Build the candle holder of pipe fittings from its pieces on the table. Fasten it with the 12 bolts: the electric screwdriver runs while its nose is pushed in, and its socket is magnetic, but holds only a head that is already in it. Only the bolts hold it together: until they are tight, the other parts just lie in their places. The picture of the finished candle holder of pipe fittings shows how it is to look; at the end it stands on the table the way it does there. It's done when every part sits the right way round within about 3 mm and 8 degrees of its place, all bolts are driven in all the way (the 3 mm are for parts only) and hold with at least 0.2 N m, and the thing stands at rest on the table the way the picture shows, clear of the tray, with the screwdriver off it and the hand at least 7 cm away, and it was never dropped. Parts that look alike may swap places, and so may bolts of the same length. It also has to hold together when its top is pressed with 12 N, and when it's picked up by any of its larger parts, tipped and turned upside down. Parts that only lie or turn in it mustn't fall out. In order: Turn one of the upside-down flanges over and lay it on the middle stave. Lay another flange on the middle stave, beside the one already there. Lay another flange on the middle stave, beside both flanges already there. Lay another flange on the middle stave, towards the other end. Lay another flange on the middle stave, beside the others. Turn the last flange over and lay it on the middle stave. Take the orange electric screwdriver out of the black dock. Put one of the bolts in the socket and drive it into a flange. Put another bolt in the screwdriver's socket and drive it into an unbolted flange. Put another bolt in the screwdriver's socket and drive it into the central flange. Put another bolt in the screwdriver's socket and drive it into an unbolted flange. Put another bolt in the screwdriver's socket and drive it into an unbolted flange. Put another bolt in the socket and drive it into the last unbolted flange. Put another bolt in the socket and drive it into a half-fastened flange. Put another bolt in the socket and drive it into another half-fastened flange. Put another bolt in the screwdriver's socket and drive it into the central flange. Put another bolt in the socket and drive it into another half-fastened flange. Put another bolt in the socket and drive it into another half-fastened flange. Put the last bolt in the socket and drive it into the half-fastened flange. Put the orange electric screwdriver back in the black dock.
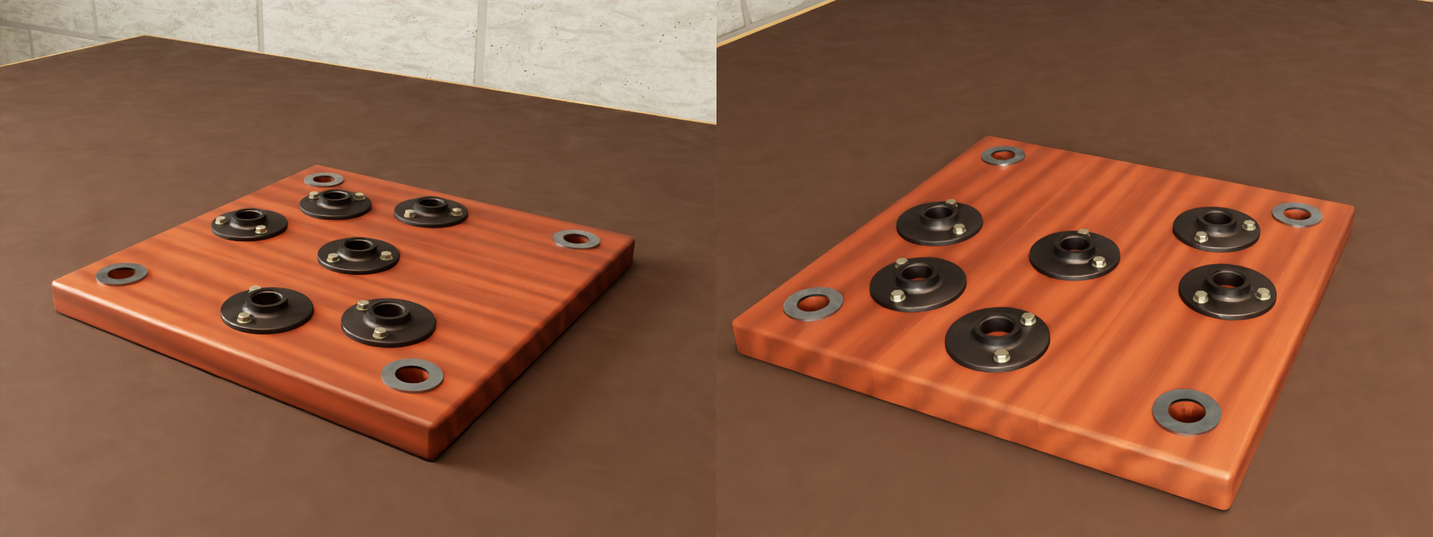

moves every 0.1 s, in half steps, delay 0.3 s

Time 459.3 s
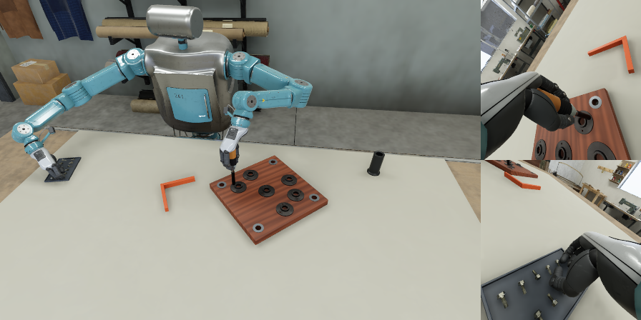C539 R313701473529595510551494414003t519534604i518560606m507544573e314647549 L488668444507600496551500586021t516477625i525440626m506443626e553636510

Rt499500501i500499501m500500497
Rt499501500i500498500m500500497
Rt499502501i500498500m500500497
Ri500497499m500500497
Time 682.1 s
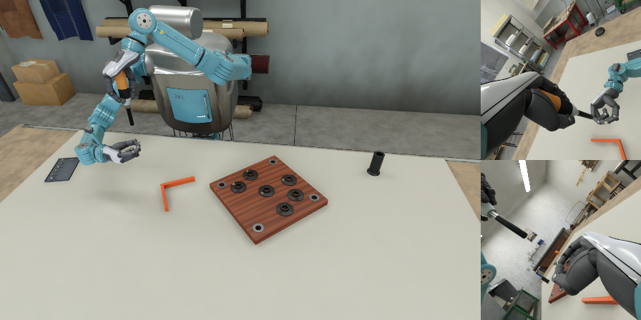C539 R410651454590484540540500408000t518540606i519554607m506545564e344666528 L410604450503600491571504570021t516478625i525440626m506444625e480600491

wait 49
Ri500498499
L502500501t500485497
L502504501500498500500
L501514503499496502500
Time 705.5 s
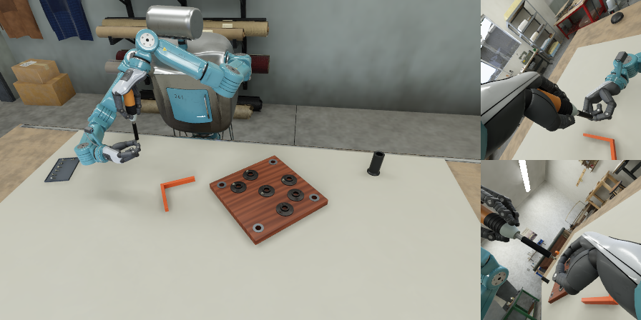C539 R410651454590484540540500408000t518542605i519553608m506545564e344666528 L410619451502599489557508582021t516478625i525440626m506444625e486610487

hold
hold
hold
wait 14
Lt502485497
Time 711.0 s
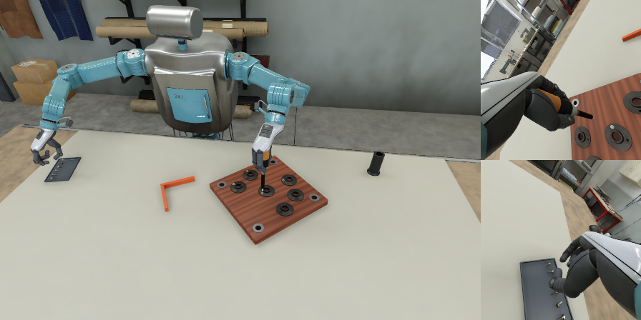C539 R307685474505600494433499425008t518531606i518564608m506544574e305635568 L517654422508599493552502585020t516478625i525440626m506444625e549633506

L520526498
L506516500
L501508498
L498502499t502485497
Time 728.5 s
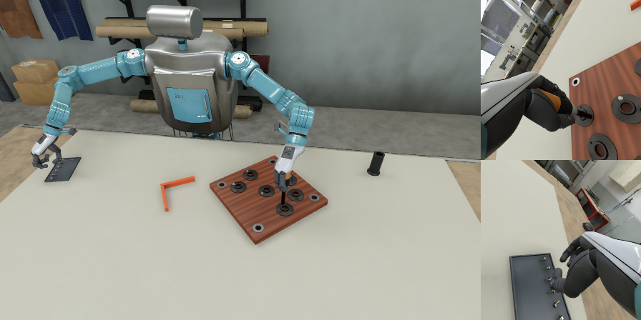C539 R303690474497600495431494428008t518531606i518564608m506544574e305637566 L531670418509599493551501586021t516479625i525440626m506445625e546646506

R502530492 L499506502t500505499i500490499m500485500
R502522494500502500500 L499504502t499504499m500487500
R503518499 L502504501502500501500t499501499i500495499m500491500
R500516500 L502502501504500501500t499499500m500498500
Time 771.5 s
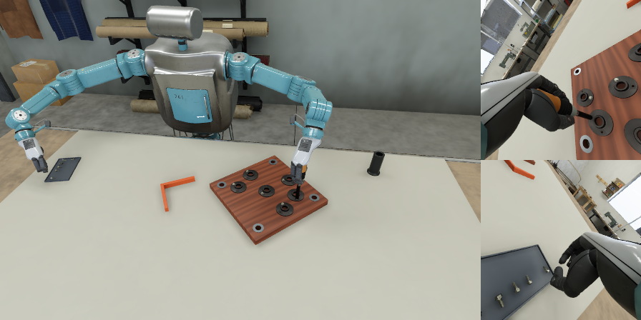C539 R302690467506599490552489415002t518534607i518559608m507544574e308637556 L544667423508600494551501586021t516478625i524440626m506444625e556634514

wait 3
L500502500t501481495i498511496m499507497
L500506500t502473492i497515494m499510495
L500508500
L500510500t503471491i497516494m500512494
L500510500
L500510500m499511495
hold
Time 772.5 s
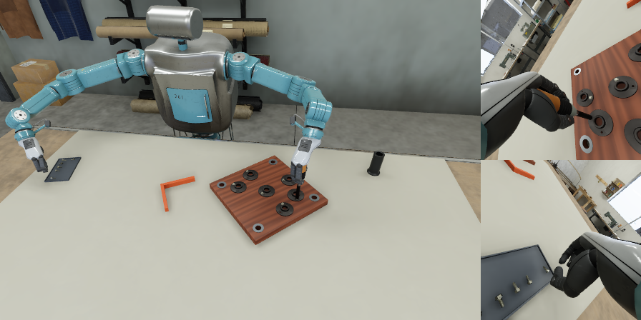C539 R302689467506599490552488415002t518534607i518559608m507544574e308637556 L544667423508600494551501586020t515477624i524441626m506444625e556634514

L500510500t504471491
L500512500
Li495516494
hold
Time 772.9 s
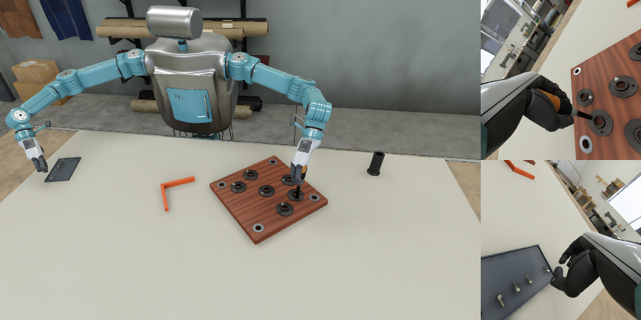C539 R302690467506599490552488415002t518534607i518559608m507544574e308637556 L544668423508600494551501586019t514477624i526442626m506445625e557634514

L500510500t505471491
L500512500
hold
hold
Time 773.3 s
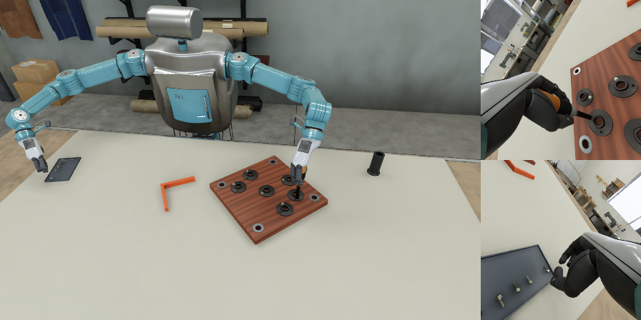C539 R302690467506599490552488415002t518534607i518559608m507544574e308637556 L544668423508600494551501586019t514477624i524441626m505445625e556634514

hold
L500512500
hold
hold
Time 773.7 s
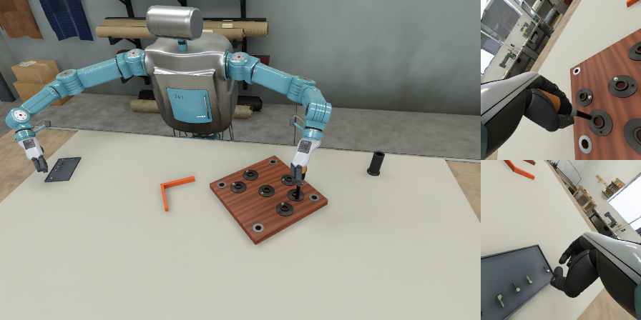C539 R302689467506599490552488415002t518534607i518559608m507544574e308637556 L544668423508600494551501586019t515477624i524441626m505446625e557634514

hold
L500512500
hold
hold
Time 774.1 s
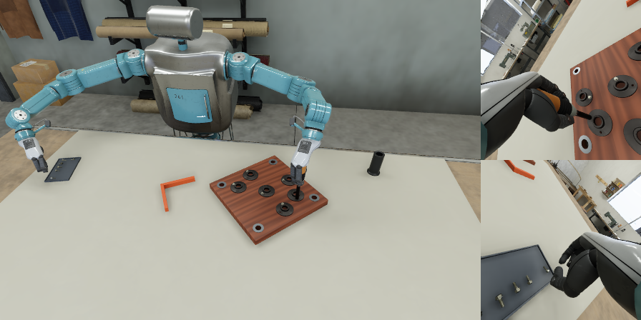C539 R302689467506599490552488415002t518534607i518559608m507544574e308637556 L544669423508600494551501586019t515477624i524441626m505446625e557634515

Li497517493
L502512501
hold
L500512500
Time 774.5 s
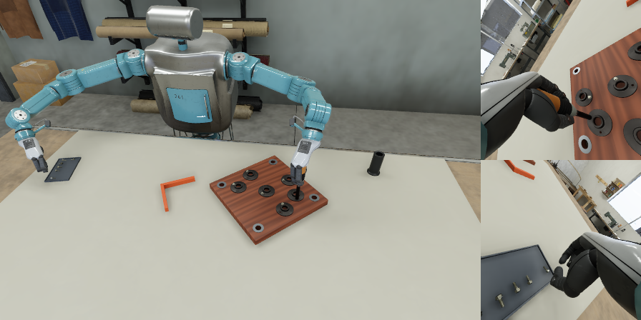C539 R302689467506599490552488415002t518534607i518559608m507544574e308637556 L544669423508600494551501586019t515477624i524441626m505446625e557634515

hold
L500512500
hold
L500512500
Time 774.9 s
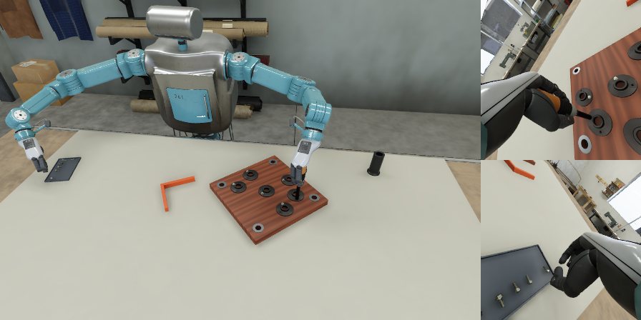C539 R302689467506599490552488415002t518534607i518559608m507544574e308637556 L544669423508600494551501586019t515477624i524441626m505446625e557634515

L500514500
Lt504471491
hold
Lt496471491i497519493m501505497
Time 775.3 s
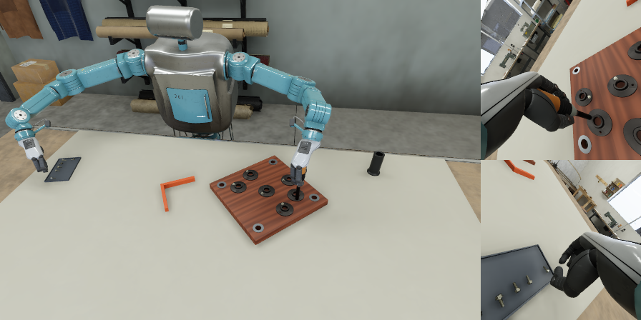C539 R302689467506599490552488415002t518534607i518559608m507544574e308637556 L544669423508600494551501586019t515477624i524441626m505446625e557634515

Lt493471491
Lm500507497
Lt499472491
Lt502472491i494517493m499510495
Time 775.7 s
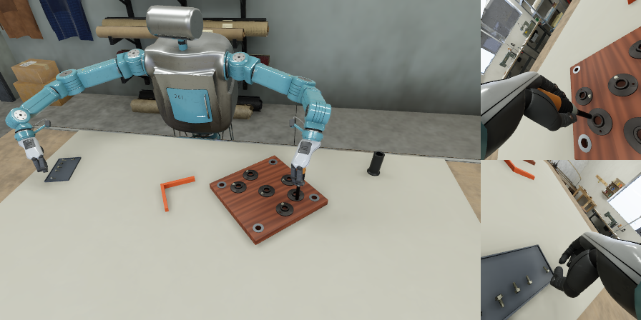C539 R302689467506599490552488415002t518534607i518559608m507544574e308637556 L544669423508599494550501586019t520477624i524440626m505447625e557634515

Le468576482
hold
Lt504470491
Lm500509496
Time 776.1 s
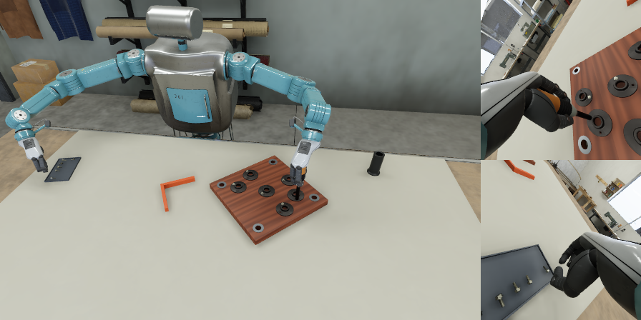C539 R302689467506599490552488415002t518534607i518559608m507544574e308637556 L544669423508600494551501586019t513477624i526442626m505445625e557635515

Lm500507496
Lt495471491i498519492m501504498
Lt493471491
Lm500507496
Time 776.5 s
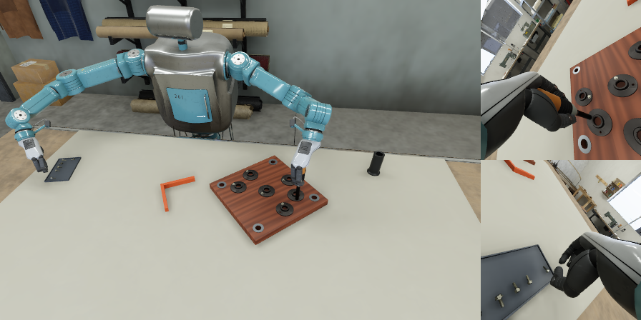C539 R302689467506599490552488415002t518534607i518559608m507544574e308637556 L544669423508600494550501586019t521478624i522440626m505449624e553643512

Li497518493
Lm499509496
hold
Lt501472491
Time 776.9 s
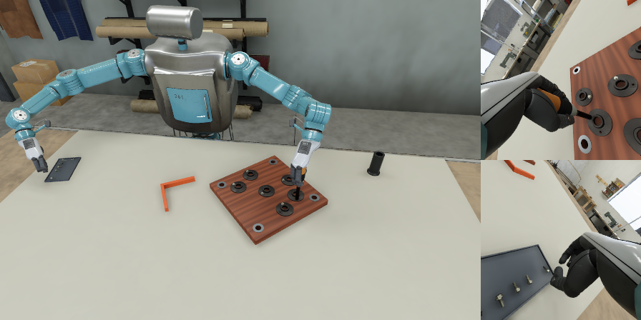C539 R302689467506599490552488415002t518534607i518559608m507544574e308637556 L544669423508599494551501586019t515477624i524441626m506445625e553644512

hold
hold
hold
hold
hold
hold
hold
hold
hold
hold
hold
hold
hold
hold
Lt502472492
hold
hold
hold
hold
Lt502471491
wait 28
Lt503471492i497518493
hold
hold
Lt502474492i497516493m500508496
R503504499 Lt502477494i497515495m500506498
R503508499 Lt502480495i498513495m500505498
R507518498500498500500 Lt502482496m500504499
R509530499 Lt501483496i498512495m500503498
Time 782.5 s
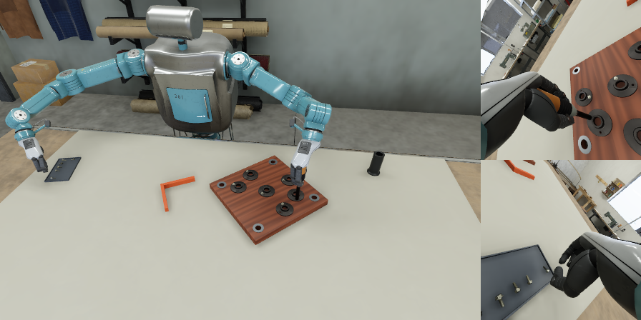C539 R302689467506599490552488415002t518534607i518559608m507544574e308637556 L544669423508600494551502586019t515477625i524441626m506445625e553644512

R509536497500498500500 L500510500t501484497i497511496m500503499
R509534497 L502506501t501485497
R507530498500498500500 L500504500m500503499
R502524501 L500504500t501486497
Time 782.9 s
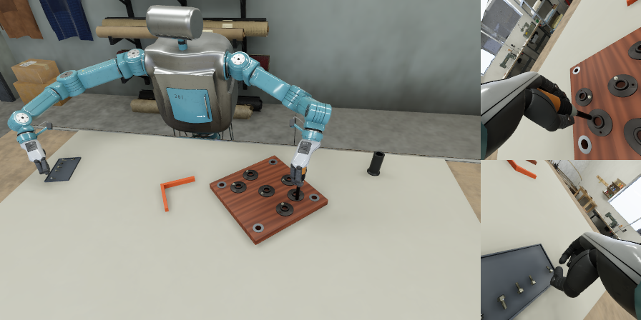C539 R304693467506599490553488416002t518534607i518559608m507544574e308638556 L544669423508599494551502586020t515478625i525441626m506445626e553644512

R502518501 L499502502m500502499
R503514499 L501502503
R501510498 L502502501
R500508500 L500502500i499511496
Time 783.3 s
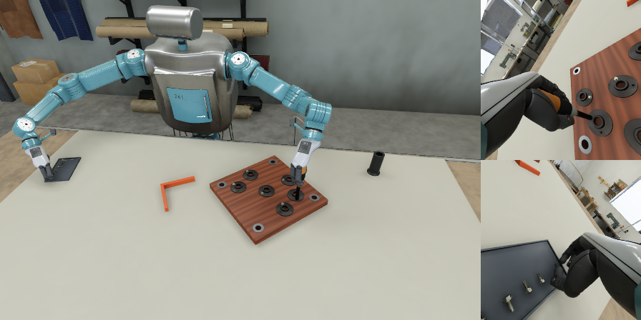C539 R305700467506599490554488417002t518534607i518559608m507544574e309641555 L544669423508600494551501586021t515478625i524441626m506445626e552643512

hold
hold
Rt500501500i500499500
hold
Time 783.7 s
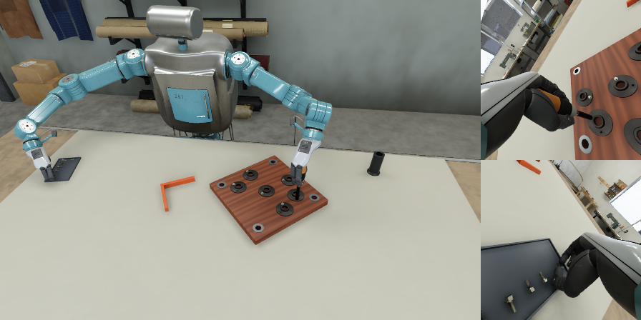C539 R305701467506599490554488417002t518535606i518559607m507544574e310642554 L544668423508600494551501586021t515478625i524440626m506444626e552643512

Rt500503499i500497499m500500498 Lt502487497
Rt500505498i501495498m500500497
hold
Rm500500497
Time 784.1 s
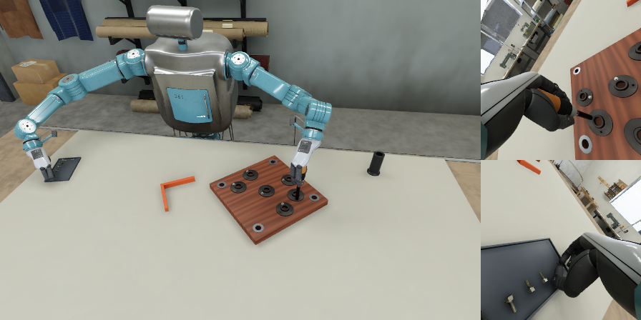C539 R305701467506599490554488417000t518535606i518558607m507544574e310642554 L544668423508599494551501586021t515478625i525441626m506444626e553643512

Rt500502500i500498500m500500497
Rm500500497
Rt500503499i500497499m500500497
Rm500500497
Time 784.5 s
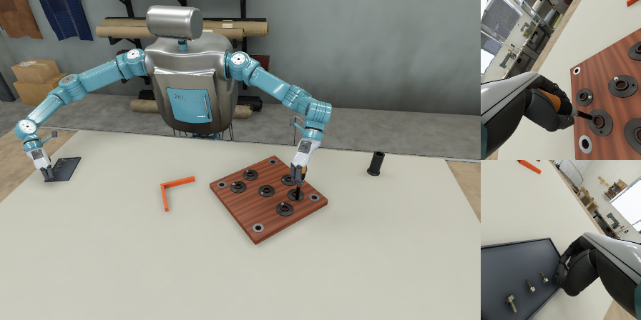C539 R305701467506599490554488417000t518539604i519554606m507544571e310642554 L544669423508599494551501586021t515478624i525441626m506444626e553643512

Ri501496499m500500497
Rm500500497
Rm500500497
Rt500504499
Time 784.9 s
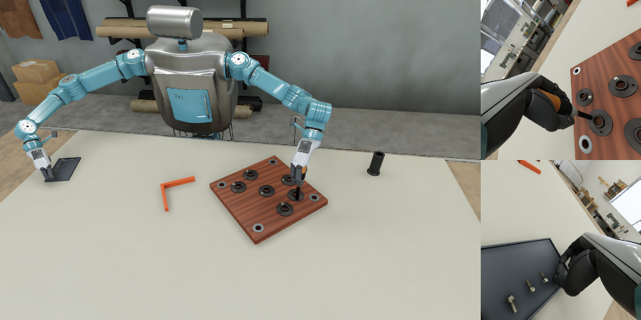C539 R305701467507599490554488417000t518540605i519554606m507544568e310642554 L544669423508599494551501586021t515478624i525441626m506444626e553643512

Rm500501498 Lt503487497
Ri500496498
hold
R500500500t500503499i500497498 Li497511497
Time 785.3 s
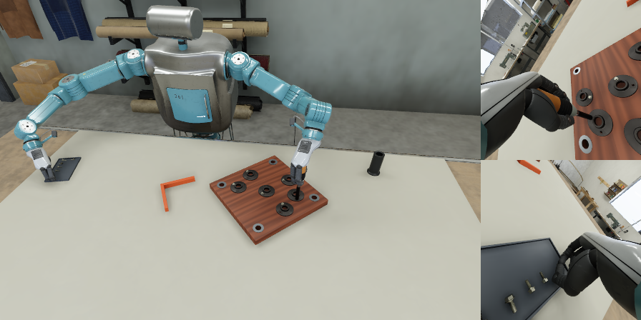C539 R305701467507599490554488417000t518540605i520554607m507544564e310642554 L544669423508599494551501586021t515478624i525441626m506444626e553643512

R500492500
R500480500t501502499 Li497511496
R499474502 Lt503486498
R499476502
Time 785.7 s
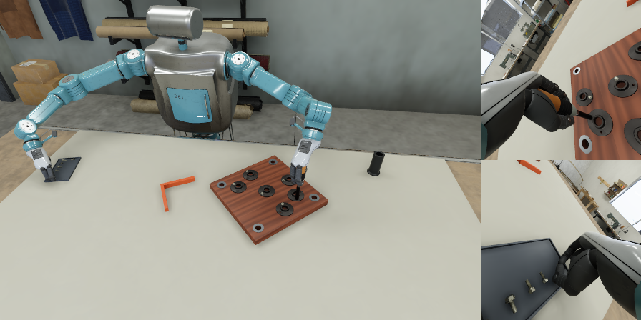C539 R305701467506599490554488417000t518540605i519554607m507545563e310642554 L544669423508599494551501586021t515478624i525441626m506444626e553643512

R498484499
Rm500500501
Ri501497499
hold
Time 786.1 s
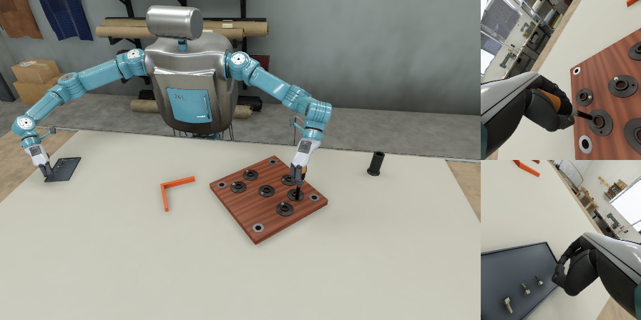C539 R305697467506599490554488417000t518540605i519554607m507545563e309640556 L544668423508599494551501586021t515478625i525441626m506444626e553643512

hold
Rt500502499
Ri500498498
hold
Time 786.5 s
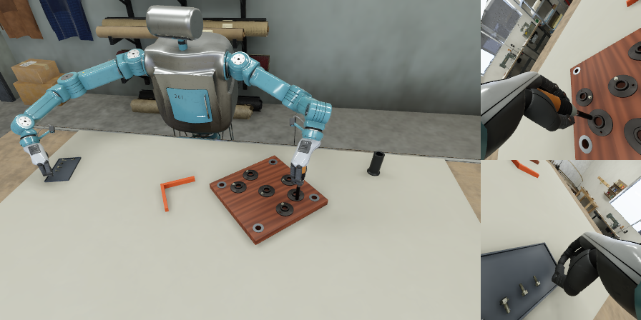C539 R305696467506599490554488417000t518540605i519554607m507545564e309640555 L544668423508599494551501586021t515478625i525441626m506444626e553643512

hold
Ri500497498
hold
hold
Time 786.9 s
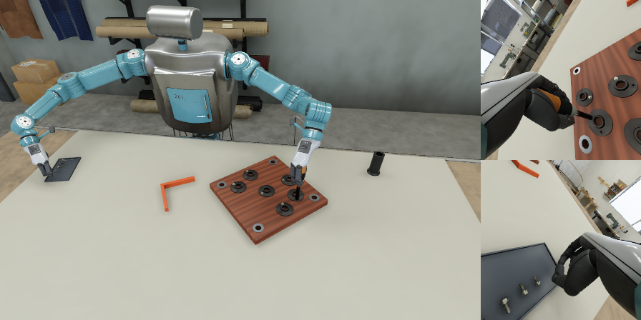C539 R305696467506599490554488417000t518540605i519554607m507545564e309640555 L544668423508599494551501586021t515478625i525441626m506444626e553643512

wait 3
R502496501500498500500 L500500500
R506492500497496501500 L500498500
R515480500491490501500 L500494500
R527466500487484500500 L499486502
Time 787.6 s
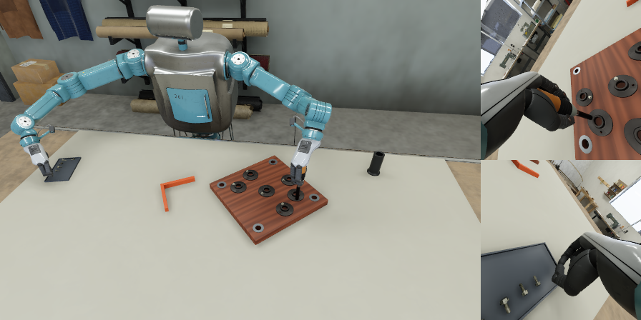C539 R305696467506599490554488417000t518540605i519554607m507545564e309640555 L544668423508599494551501586021t515478625i525441626m506444626e553643512

R544454501479474500500 L499474502
R560446502470464501500t500502500 L500462500
R575450502466458500500e492494520 L497456501
R586458500465456499500 L491454501
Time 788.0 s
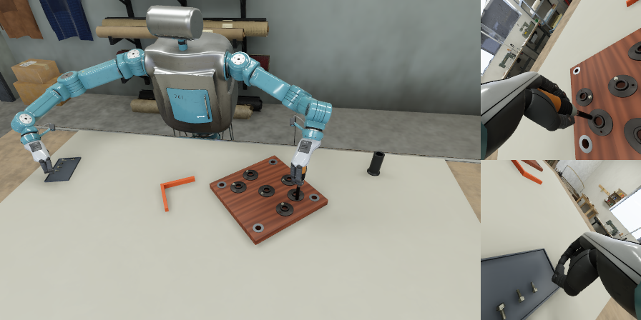C539 R308692467507599485560484421000t518540605i519554607m507545564e308639557 L544668423508600494551501586021t516478625i525440626m506444626e552643512

R594468500462454501500 L475454505
R596476501462454501500 L455456511501502503500
R597480499465454499500 L430462516501504503500
R598480495465454499500e512518476 L412468521501506503500
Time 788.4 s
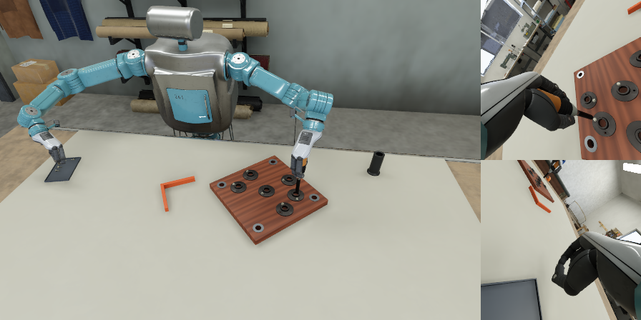C539 R324681466512593465580470448000t518540606i519554607m507545564e306638562 L544659423508600494551501586021t516478625i525441626m506444626e552640510

R598480495464454501500 L402472524503506505500
R595478496464456501500 L401474523503506505500
R595480498465456499500 L397474522501506504500
R595480496463454499500 L396470524501506504500e477496478
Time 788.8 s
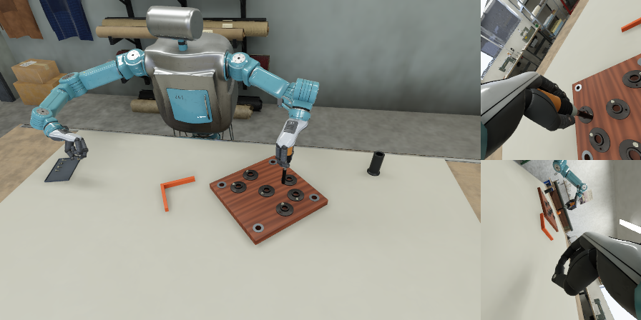C539 R345676464526581447591462487000t518540606i519554607m507545564e308642560 L530651427506600495553501585021t516478625i525441626m506444626e550639508

R595478496462454501500 L398468525503506505500m500503499
R597480497464454501500e536514444 L398470525503506505500
R598480495464456501500 L396472524503506505500
R597480492464456501500 L396472524503508505500
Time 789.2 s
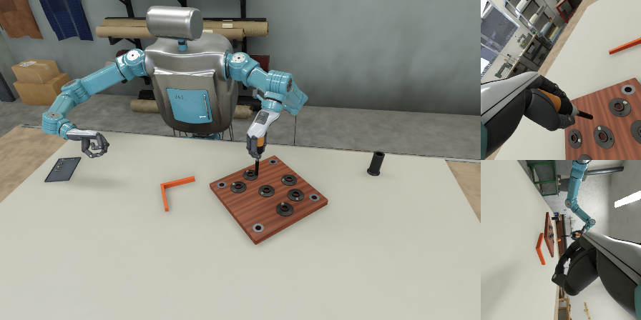C539 R367671462545565439589465528000t518540606i519554607m507545564e312648551 L508646432503600495557502582021t516478625i525441626m506444626e546640504

R593480491464456501500 L398472525501508504500
R591478491466458502500e560496435 L398472525501506504500
R577480495472464502500 L396470524503506505500
R558482495477474501500 L394470524503506505500
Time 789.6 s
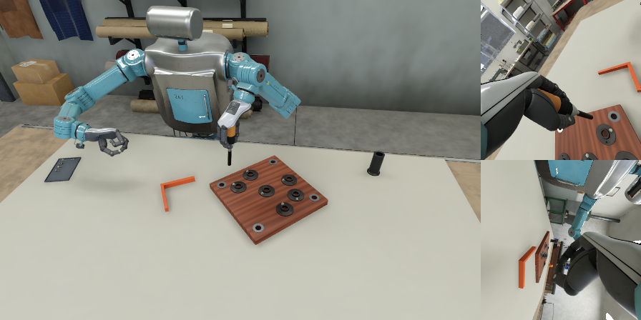C539 R389666461564550442574479564000t518540606i519554607m507545564e321651538 L485640438500600497560502580021t516478625i525441626m506444626e537638497

R537490497485484500500 L397472522501506504500
R518494497494492500500 L399472523501506504500
R506498500 L398472525503506505500
L396472526503506505500
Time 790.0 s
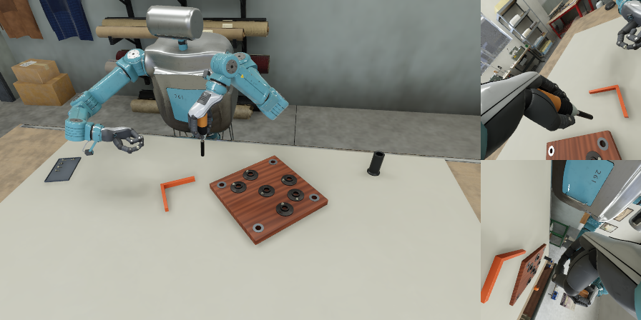C539 R406661460578539451554497584000t518540606i519554607m507545564e333650526 L463634444497600498564503577021t516478625i525441626m506444626e524635490

R500500500500500500500 L398472525501506504500
L400472525501506504500
L407478523501506504500
L416488520501506504500e448472498
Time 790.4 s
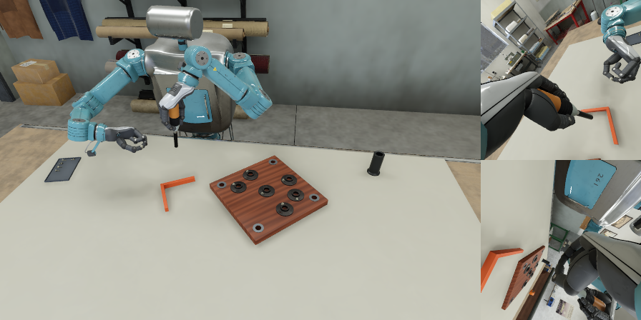C539 R408660459580537453551499586000t518540606i519554607m507545564e335650525 L441628449494600500567504574021t516478625i525441626m506445626e508630486

L439502514t501486497e477476501
R500500500 L461516511e496486501
L479526506e509496499
L491530503
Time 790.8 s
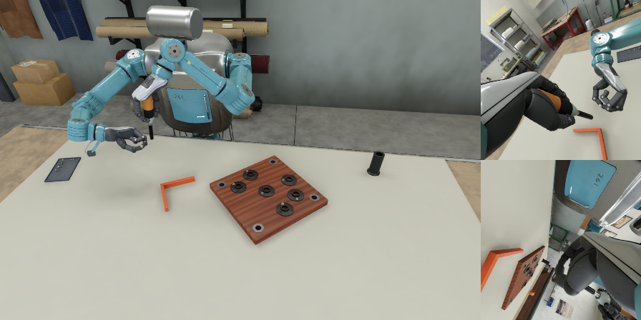C539 R408660459580537453551499586000t518540606i519554607m507545564e335650524 L420624454492600502570505571021t516478625i525441626m506445626e494625485

L497522501
Rt499502499 L499510502t502486497
hold
L500500500
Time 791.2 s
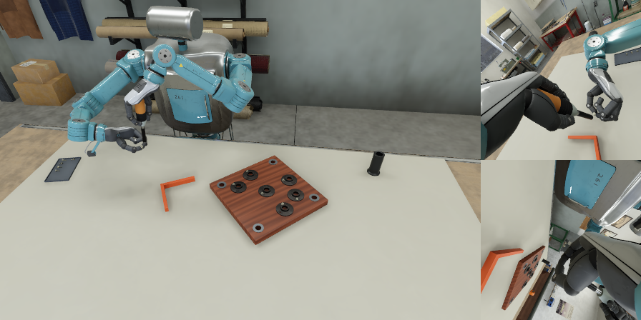C539 R408660459580537453551499586000t518540606i519554607m507545564e335650524 L415629456491600502570505571021t516478625i525441626m506444626e494624484

hold
hold
hold
hold
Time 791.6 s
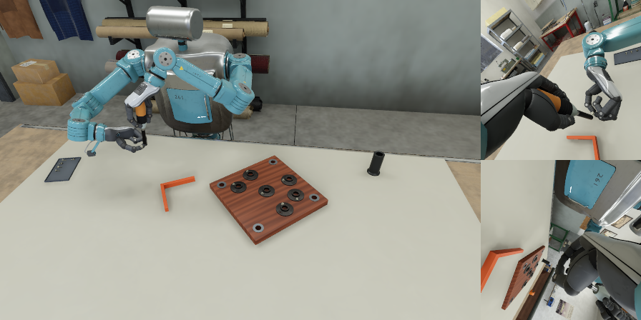C539 R408660459580537453551499586000t518540606i519554607m507545564e335650524 L414630456491600501570506571021t516478625i525441626m506444626e495625484

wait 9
Ri501496498
hold
hold
hold
Lm500503498
